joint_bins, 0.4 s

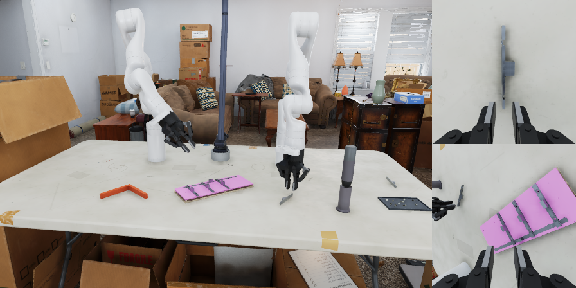R joints -7 24 -22 116 -45 42 22, 422 -78 194, 0 62 -79, 0 -79 -62, 24. L joints -3 32 -4 121 4 27 26, 422 328 56, 0 0 -100, -50 -86 0, 20. Camera 1583 190 542, -95 -13 -28, -13 99 0

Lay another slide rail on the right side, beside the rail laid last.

128 128 128 128 128 128 128 72 130 140 130 130 129 114 126 59
